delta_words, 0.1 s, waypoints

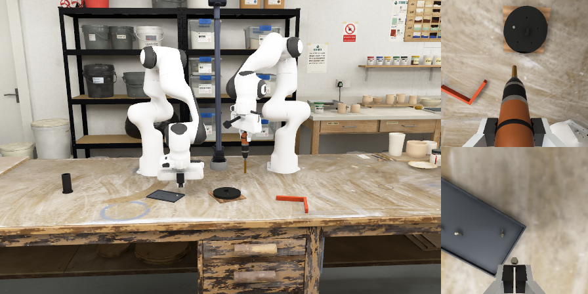R -177 551 1552, -3 96 28, 100 0 10, 2. L 110 346 1588, 0 100 0, -46 0 89, 32. Camera 618, 0 24 97, 100 0 0

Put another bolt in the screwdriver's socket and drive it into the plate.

R right 14 up 2 near 3 tipaway 9 cw 24 tipright 1 close 2 L up 1 ccw 1 close 32
